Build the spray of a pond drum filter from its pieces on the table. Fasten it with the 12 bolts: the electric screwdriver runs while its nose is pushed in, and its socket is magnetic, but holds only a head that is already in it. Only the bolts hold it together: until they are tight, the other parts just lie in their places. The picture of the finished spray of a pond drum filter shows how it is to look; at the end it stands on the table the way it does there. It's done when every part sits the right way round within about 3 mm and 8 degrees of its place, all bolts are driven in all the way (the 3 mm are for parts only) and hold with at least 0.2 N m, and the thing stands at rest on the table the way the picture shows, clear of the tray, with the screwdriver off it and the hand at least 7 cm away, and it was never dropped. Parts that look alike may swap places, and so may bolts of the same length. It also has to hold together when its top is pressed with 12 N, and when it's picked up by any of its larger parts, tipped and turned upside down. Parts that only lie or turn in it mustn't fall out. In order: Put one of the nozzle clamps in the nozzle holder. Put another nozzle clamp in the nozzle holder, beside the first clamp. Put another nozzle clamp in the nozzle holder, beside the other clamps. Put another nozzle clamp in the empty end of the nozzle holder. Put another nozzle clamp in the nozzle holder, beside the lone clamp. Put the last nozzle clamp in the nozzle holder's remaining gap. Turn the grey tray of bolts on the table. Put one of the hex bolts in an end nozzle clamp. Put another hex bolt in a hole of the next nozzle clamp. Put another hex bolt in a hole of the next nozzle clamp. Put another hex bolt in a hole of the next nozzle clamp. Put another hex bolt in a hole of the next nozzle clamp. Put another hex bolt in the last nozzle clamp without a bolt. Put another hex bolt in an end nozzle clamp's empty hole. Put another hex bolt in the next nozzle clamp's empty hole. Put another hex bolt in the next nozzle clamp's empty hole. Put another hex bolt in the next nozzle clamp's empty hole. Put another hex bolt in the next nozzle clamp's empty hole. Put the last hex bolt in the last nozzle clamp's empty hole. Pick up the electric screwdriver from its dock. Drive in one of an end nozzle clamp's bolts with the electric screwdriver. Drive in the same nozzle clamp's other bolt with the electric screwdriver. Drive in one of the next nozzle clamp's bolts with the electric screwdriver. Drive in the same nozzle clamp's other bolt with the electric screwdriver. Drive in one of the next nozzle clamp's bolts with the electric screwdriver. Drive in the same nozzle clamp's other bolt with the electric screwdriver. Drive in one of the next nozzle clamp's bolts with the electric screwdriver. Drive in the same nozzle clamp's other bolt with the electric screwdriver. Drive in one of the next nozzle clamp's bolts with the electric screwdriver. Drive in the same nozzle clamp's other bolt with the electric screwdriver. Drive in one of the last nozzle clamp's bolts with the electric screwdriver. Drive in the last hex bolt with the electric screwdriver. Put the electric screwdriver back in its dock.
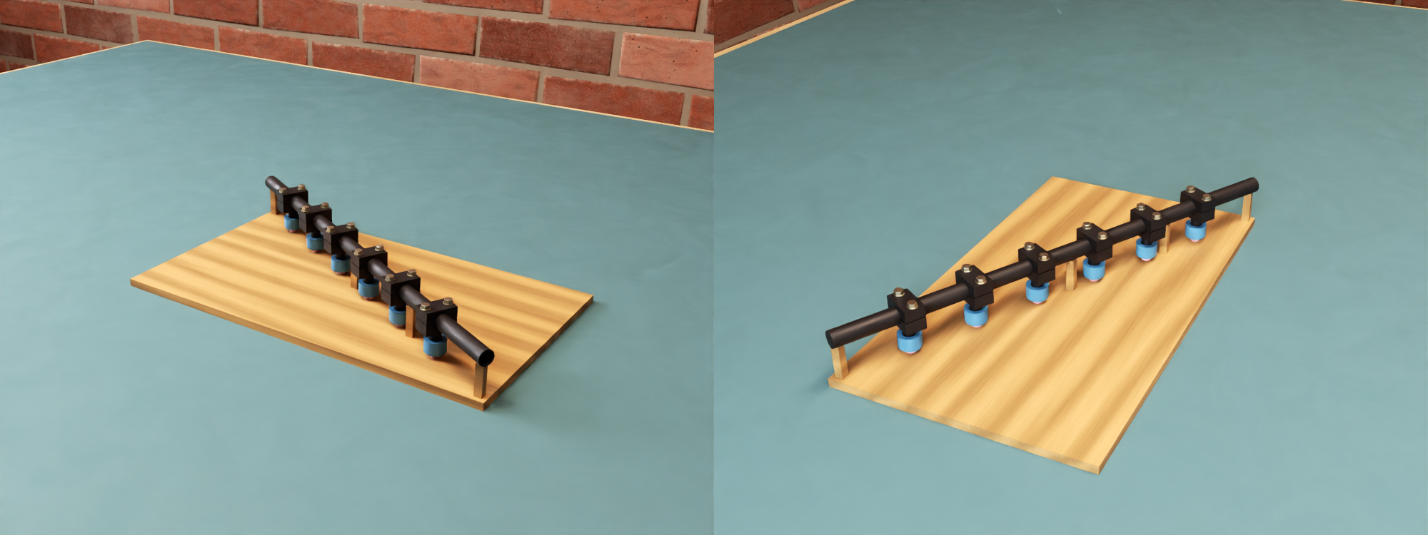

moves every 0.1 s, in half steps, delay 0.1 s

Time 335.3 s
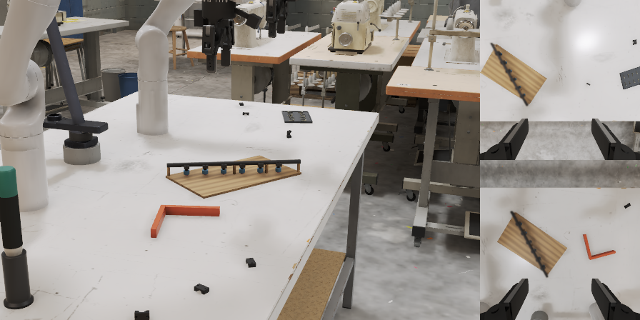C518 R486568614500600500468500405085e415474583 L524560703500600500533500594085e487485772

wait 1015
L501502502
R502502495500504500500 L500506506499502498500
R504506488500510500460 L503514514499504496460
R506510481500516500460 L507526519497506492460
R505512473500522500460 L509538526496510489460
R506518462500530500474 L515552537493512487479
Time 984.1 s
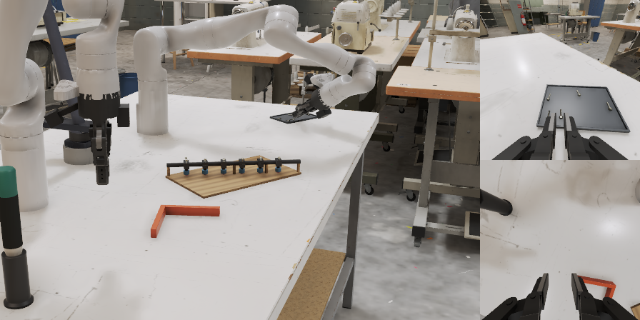C518 R434604536500600499486501599034e403470586 L549636785446555564576500564011e528554712

L488512515500498500500
L493512509
L496510506
L497508503
L500506500
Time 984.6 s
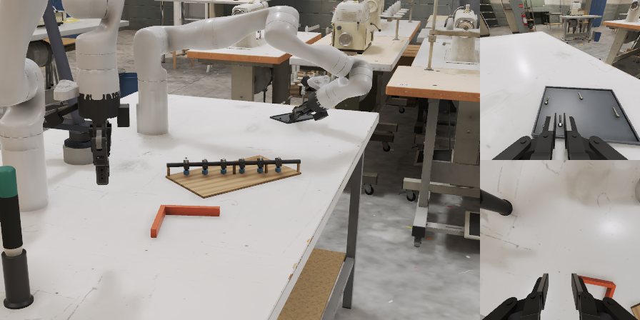C518 R434604536500600499486501599034e403470586 L547638788445555563576500565011e528555713

hold
hold
L500506500500500500494
L500506500500500500494
L500506500500500500494
L502502499
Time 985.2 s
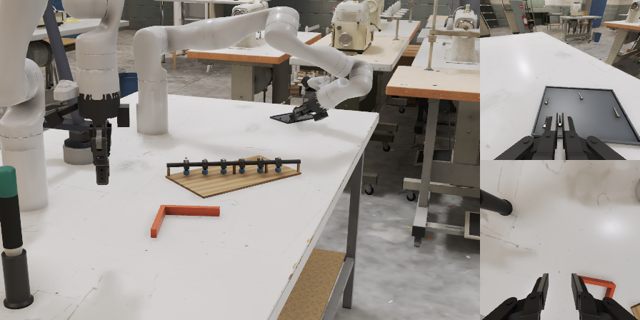C518 R434604536500600499486501599034e403470586 L547638788445554563575500566006e528555713

hold
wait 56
L499498498
L499494498
L496492495497502499500
L492486488497504497500
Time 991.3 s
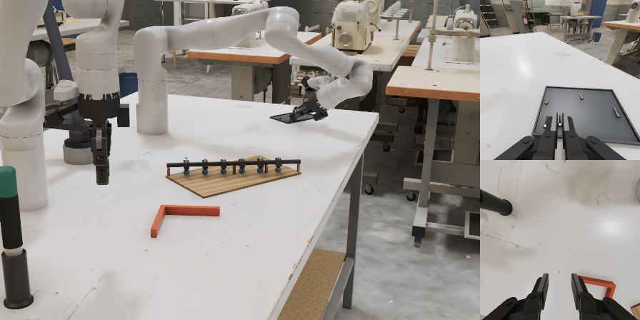C518 R434604536500600499486501599034e403470586 L547638788445554563575500566006e528555713

L484480472494508494500
L480474456488514491500
L471474438485518488500
L460474425483520487500
L455478410478524487500e412382449
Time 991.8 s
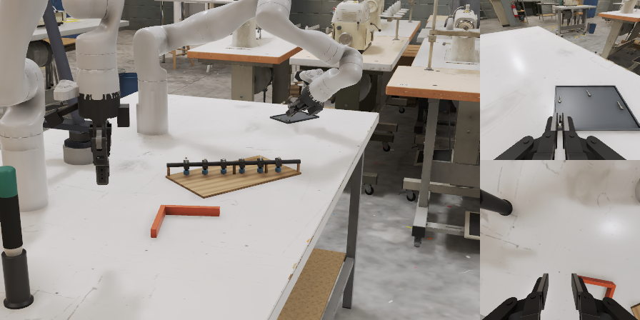C518 R434604536500600499486501599034e403470586 L542633780454562563581500559006e520540704

L452478407476526487500
L456480405476526487500
L458482407475524490500
L461482408475524490500
L459484409474526492500
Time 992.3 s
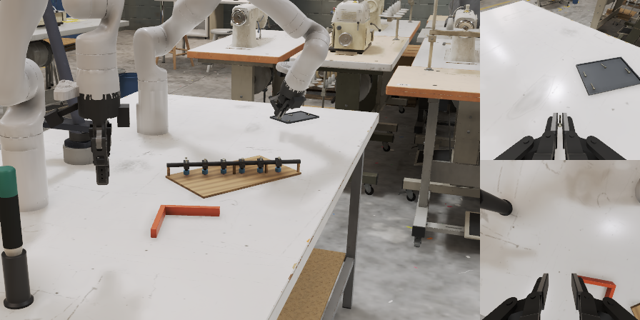C518 R434604536500600499486501599034e403470586 L531628757475579557592501539006e496512694

L458484407474526492500
L458484407475524494500
L459484402473524497500
L458486407473524497500
L456488407473526497500
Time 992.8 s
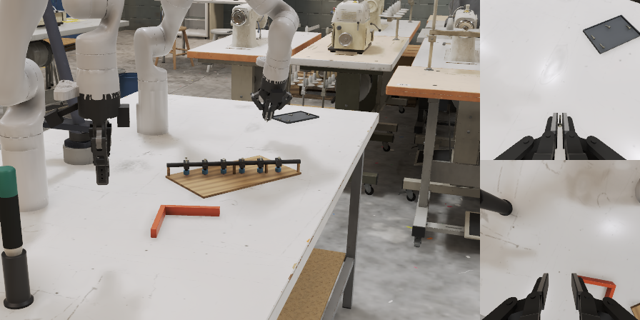C518 R434604536500600499486501599034e403470586 L520624732491591541599502517006e475493697

L455490410472526499500
L455492410473524501500
L457494409473524501500
L454494408473526503500
L457492409472526504500
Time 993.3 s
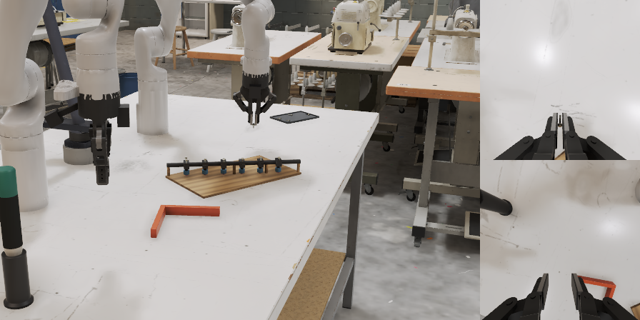C518 R434604536500600499486501599034e403470586 L508622709499598519600502493006e462482706

L457492409472524506500
L458492411473524508500
L456496412473526508500
L456498414474526509500
L454500414474524511500
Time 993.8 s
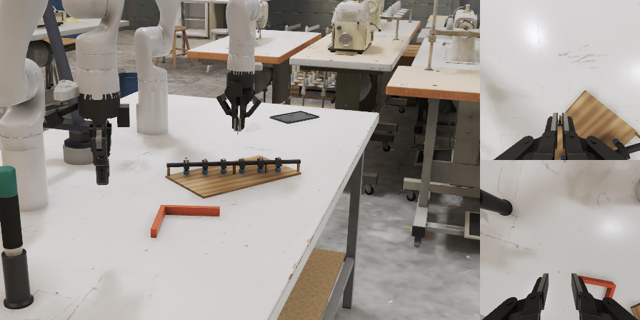C518 R434604536500600499486501599034e403470586 L497621685496600496595502470006e460478713

L453502411474524511500
L453502411475524513500
L454502412475524513500
L462506422478522514500e552522498
L466514436481518513500
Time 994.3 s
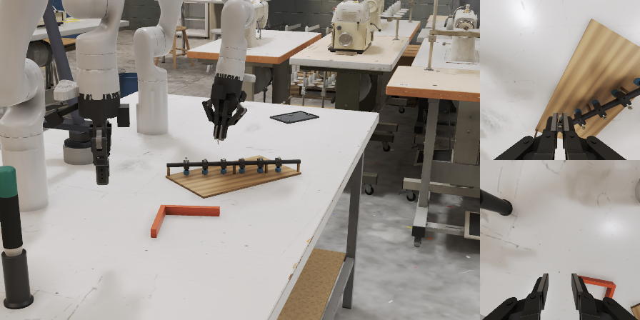C518 R434604536500600499486501599034e403470586 L484621662484596477586503449006e466480714

L479516452486512509500
L483518466492508507500
L495516480495504504500
L497516492
hold
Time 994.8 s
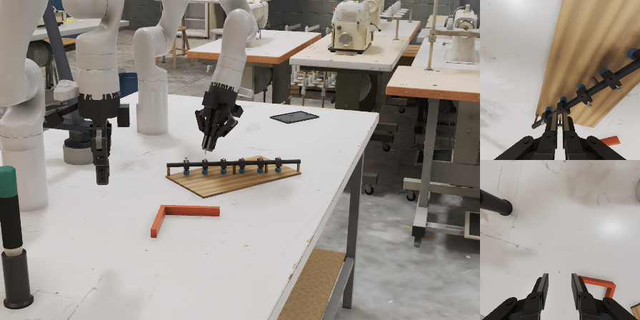C518 R434604536500600499486501599034e403470586 L478624650474592470579503439006e476485711

hold
hold
hold
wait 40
L500502500
L498504501498500501500
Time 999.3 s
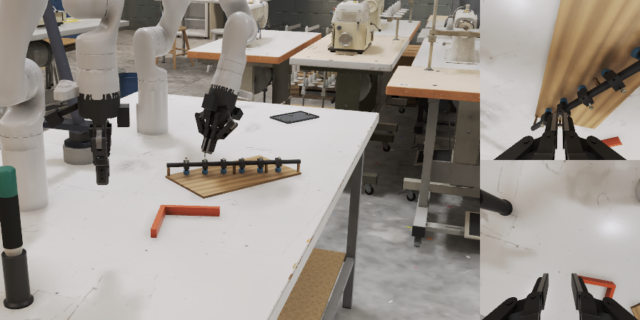C518 R434604536500600499486501599034e403470586 L478625650474592470579503439006e477486711

L498508501
L500508500
L502506499
L502504499
L500504500
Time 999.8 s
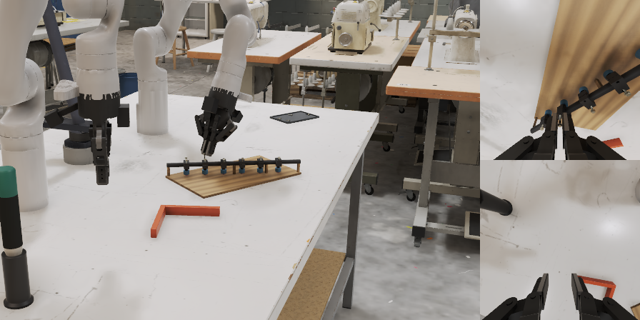C518 R434604536500600499486501599034e403470586 L478627650473591469579503439006e478487711

L500504500
hold
hold
L499500498
L499502498
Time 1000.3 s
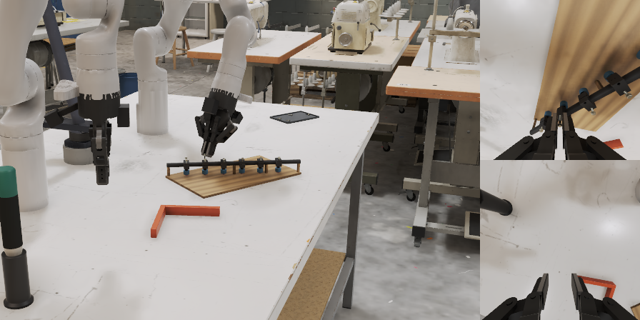C518 R434604536500600499486501599034e403470586 L478628650473591469579503439006e479487710

hold
hold
hold
hold
hold
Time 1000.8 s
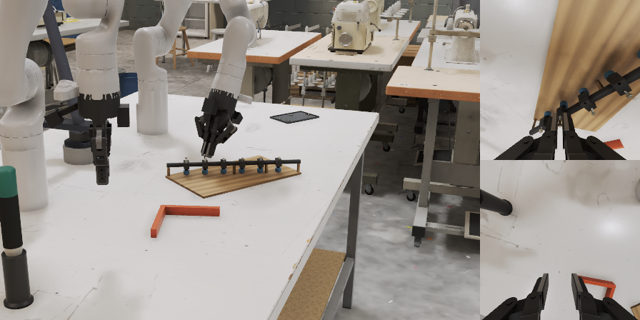C518 R434604536500600499486501599034e403470586 L478628650473591469579503439006e479488710

hold
hold
hold
hold
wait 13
L500502500
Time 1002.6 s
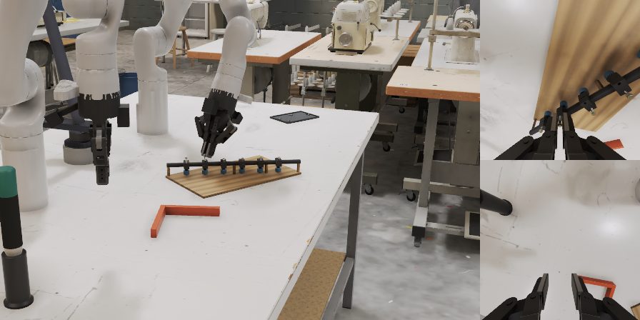C518 R434604536500600499486501599034e403470586 L478628650473591469579503439006e479488710

L500504500
L499506498
L500504500
L500504500
hold
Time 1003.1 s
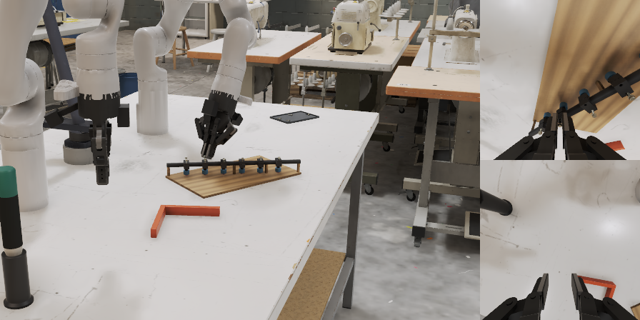C518 R434604536500600499486501599034e403470586 L478629650473591469579503439006e479488710

L500504500
hold
hold
hold
hold
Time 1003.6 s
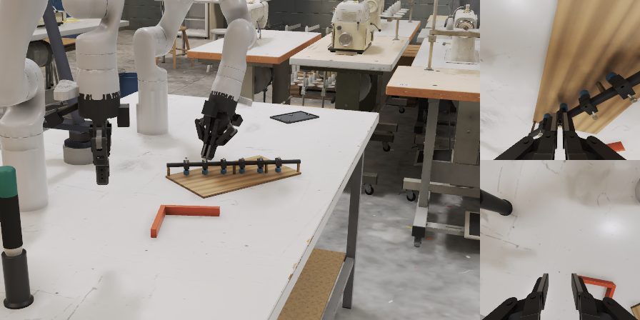C518 R434604536500600499486501599034e403470586 L478630650473591469579503439006e480489709

hold
L502502499
hold
L500502500
hold
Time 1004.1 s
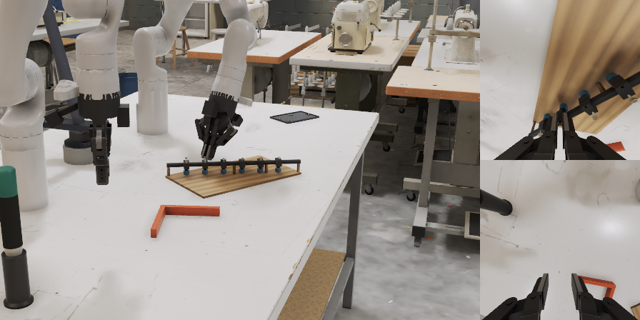C518 R434604536500600499486501599034e403470586 L478630650473591469579503439006e480489709

hold
hold
hold
hold
hold
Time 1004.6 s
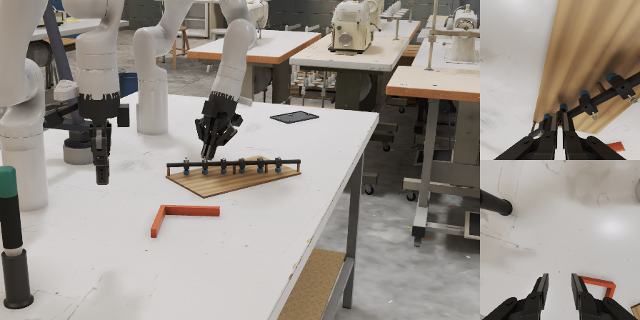C518 R434604536500600499486501599034e403470586 L478630650473591469579503439006e480489709

hold
hold
hold
hold
hold
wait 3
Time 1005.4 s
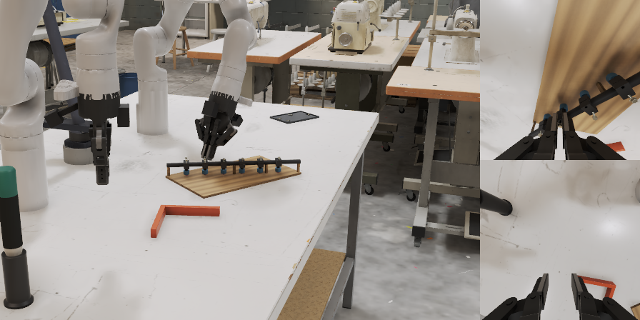C518 R434604536500600499486501599034e403470586 L478630650473591469579503439006e480489709

hold
hold
hold
hold
hold
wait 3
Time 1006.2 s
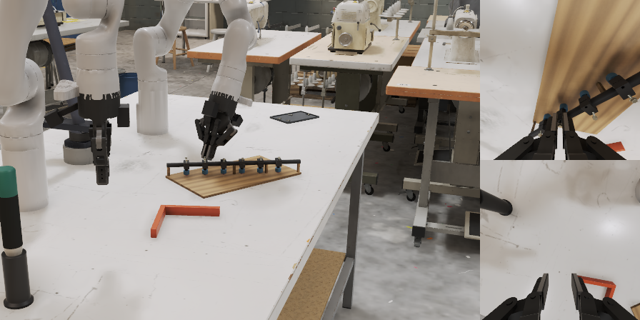C518 R434604536500600499486501599034e403470586 L478630650473591469579503439006e480489709

hold
hold
hold
hold
hold
hold
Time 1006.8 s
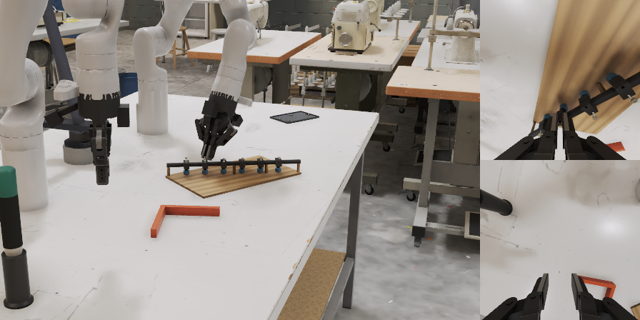C518 R434604536500600499486501599034e403470586 L478630650473591469579503439006e480489709

hold
hold
hold
hold
hold
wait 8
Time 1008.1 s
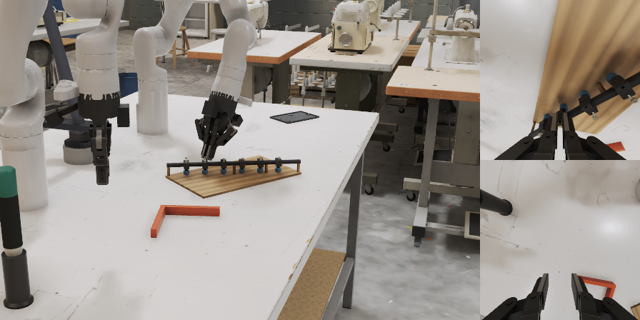C518 R434604536500600499486501599034e403470586 L478630650473591469579503439006e480489709

hold
L500502500500500500505
hold
hold
L499500498
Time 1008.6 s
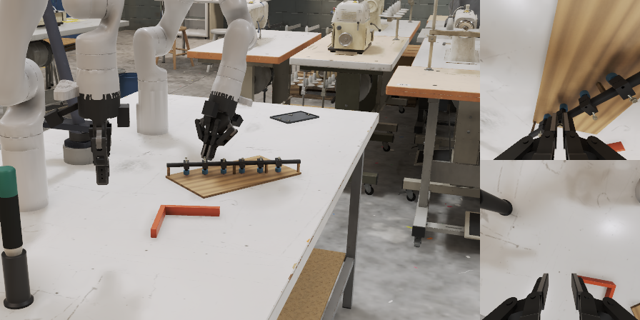C518 R434604536500600499486501599034e403470586 L478630650473591469579503439012e480489709

hold
hold
hold
hold
hold
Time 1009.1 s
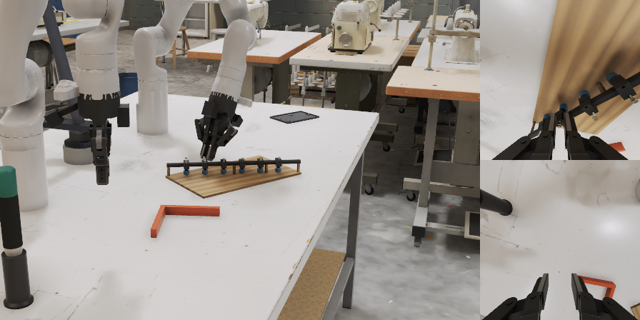C518 R434604536500600499486501599034e403470586 L478630650473591469579503439011e480489709

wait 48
L501496502
L501492502
L502486506
L505482513501496497500
L514478527507492495500
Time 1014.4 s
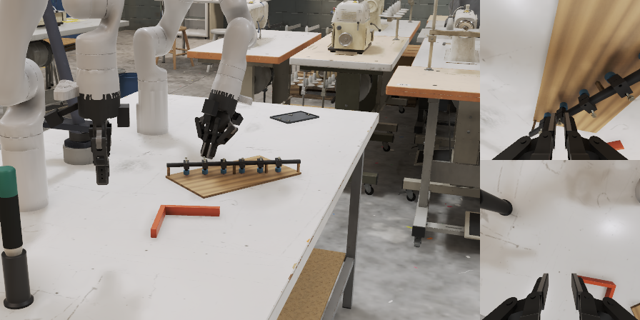C518 R434604536500600499486501599034e403470586 L478628650473591469579503439011e479488710

L525478540511488494500
L534484558514484491500
L538490571517480489500
L540494581521476488500
L544498588523474487500
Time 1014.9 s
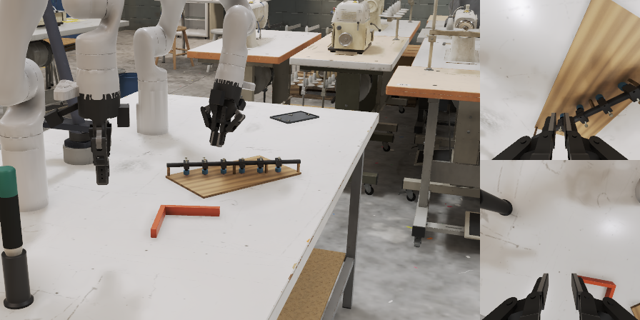C518 R434604536500600499486501599034e403470586 L485624662483595475586502450011e470481714

L546500592524476489500
L549500595524476491500
L550500597524476491500
L548500598526474491500
L547500596527474492500
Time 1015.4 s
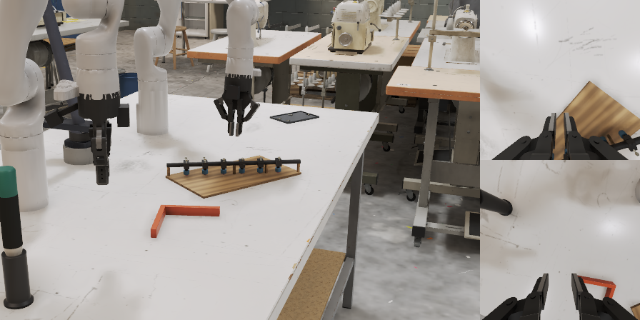C518 R434604536500600499486501599034e403470586 L497623686495600492596503471011e463478715

L547502596528476494500
L550502593527476497500
L547502589527476497500
L547502589527474497500
L547504589527474499500e534530464
